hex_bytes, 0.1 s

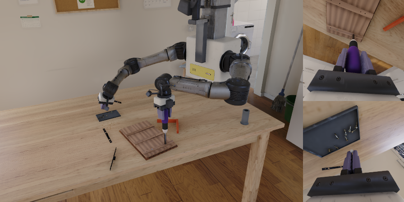R -355 691 1397, -46 84 29, -85 -33 -41, 2. L 40 576 1033, -1 100 -7, 78 5 62, 35. Base. Camera 763, -2 43 90, 100 4 0

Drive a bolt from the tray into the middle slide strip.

8448147C375084287FF4184284C7FC87679D7F3FC0800800800
